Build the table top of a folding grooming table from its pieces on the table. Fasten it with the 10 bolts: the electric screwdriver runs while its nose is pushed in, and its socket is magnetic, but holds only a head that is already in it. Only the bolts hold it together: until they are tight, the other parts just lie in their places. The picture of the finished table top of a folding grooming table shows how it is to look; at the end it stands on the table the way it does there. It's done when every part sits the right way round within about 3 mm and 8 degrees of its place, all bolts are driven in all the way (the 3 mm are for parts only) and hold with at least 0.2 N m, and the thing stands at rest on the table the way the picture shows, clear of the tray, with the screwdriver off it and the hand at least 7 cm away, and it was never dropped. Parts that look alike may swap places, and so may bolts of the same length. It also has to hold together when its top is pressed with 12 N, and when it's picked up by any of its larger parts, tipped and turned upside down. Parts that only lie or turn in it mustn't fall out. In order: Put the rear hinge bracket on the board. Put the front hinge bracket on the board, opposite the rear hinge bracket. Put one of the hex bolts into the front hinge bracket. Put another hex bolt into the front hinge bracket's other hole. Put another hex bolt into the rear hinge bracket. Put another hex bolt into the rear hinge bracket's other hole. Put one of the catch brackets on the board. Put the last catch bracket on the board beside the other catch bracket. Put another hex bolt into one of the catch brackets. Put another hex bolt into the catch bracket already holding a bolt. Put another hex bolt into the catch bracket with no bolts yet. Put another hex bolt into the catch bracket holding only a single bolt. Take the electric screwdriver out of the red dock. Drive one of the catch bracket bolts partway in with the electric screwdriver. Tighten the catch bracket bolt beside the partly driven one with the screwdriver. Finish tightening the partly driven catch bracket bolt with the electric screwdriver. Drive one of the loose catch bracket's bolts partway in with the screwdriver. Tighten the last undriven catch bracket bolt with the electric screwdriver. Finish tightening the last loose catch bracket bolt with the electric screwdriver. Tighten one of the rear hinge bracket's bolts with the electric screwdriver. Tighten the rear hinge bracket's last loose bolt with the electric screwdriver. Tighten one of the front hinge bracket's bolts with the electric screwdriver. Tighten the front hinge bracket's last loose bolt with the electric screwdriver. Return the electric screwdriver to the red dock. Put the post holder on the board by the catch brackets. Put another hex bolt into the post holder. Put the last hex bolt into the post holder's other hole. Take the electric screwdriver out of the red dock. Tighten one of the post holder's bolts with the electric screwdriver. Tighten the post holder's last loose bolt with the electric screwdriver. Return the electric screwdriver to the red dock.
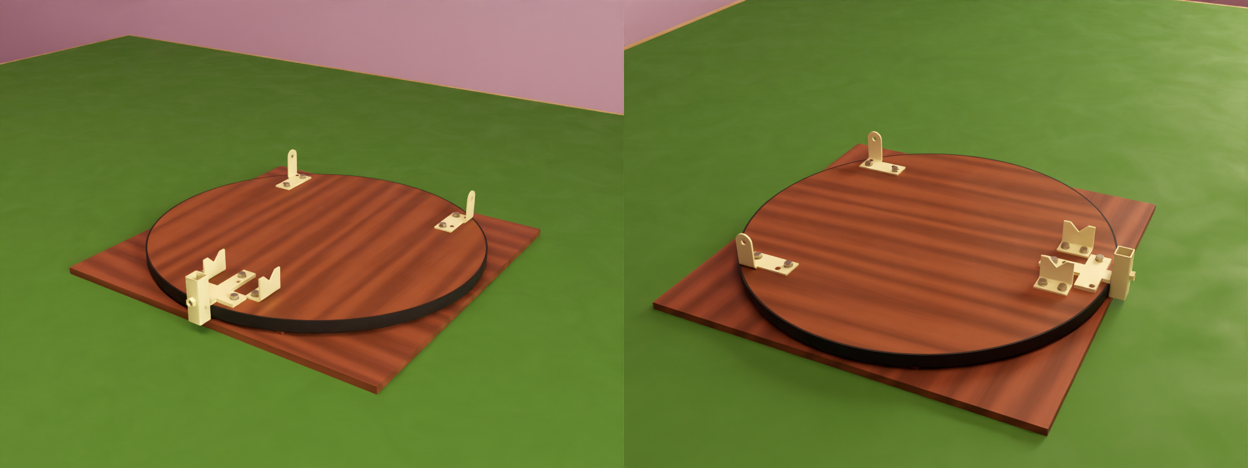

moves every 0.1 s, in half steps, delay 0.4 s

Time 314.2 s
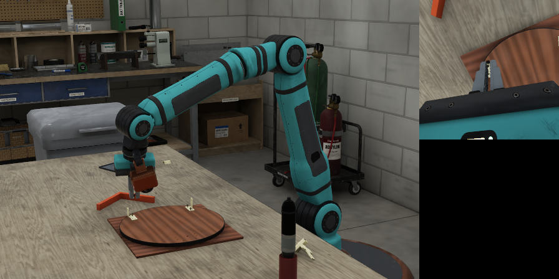C514 R442647675493597521597502524006

R502522498
hold
hold
R500498502
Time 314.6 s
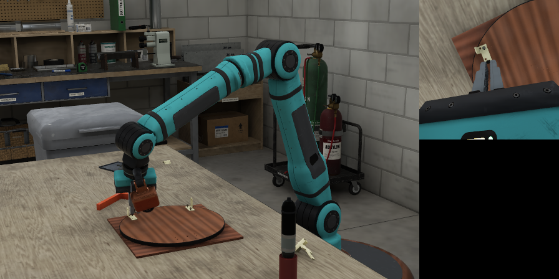C514 R443655665492595529597501524006

hold
hold
hold
hold
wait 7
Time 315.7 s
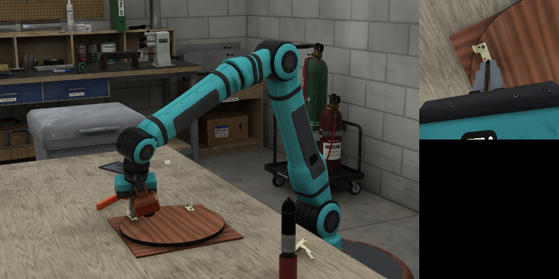C514 R443657665491595530597501525006

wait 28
R502498502
R499502504
R499504504
R499504504
R502502502
R502502502
hold
R500502500
hold
